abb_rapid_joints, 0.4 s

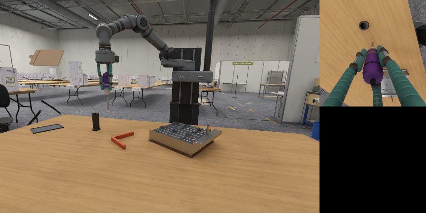R joints 56 -15 49 71 -20 71 -163, 491 -433 1018, -1 1 -100, -98 -21 0, 36. Torso joints 862. Base. Camera 1294 29 1086, -97 -18 -19, -19 98 2
MoveAbsJ [56.3,-15.0,48.9,71.3,-19.7,70.7,-162.9], vmax, fine, tool0;
g_MoveTo 36.3;
Set_torso [861.5];
Set_base [0.0,0.0,0.0];

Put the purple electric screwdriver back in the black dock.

MoveAbsJ [56.1,-14.4,49.6,69.4,-20.3,71.5,-163.5], vmax, fine, tool0;
g_MoveTo 0.4;
